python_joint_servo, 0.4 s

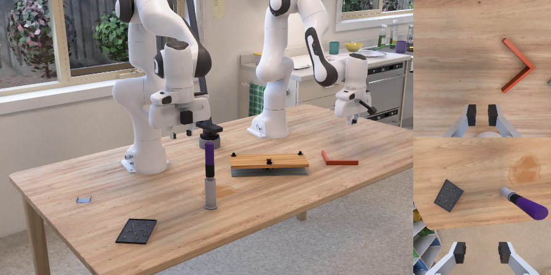R joints -33 -9 17 134 3 55 -12, 523 -490 297, -1 0 -100, 11 99 0, 45. L joints -18 0 13 148 0 32 -5, 499 399 160, 0 0 -100, 0 -100 0, 16. Camera 1763 -1279 768, -77 55 -31, 59 81 -2
right.servo_j([-0.573, -0.158, 0.295, 2.338, 0.057, 0.962, -0.203])
right.gripper.move(0.045)
left.servo_j([-0.316, -0.003, 0.225, 2.591, 0.003, 0.553, -0.092])
left.gripper.move(0.016)

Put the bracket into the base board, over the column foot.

right.servo_j([-0.639, -0.277, 0.200, 2.502, 0.073, 0.910, -0.201])
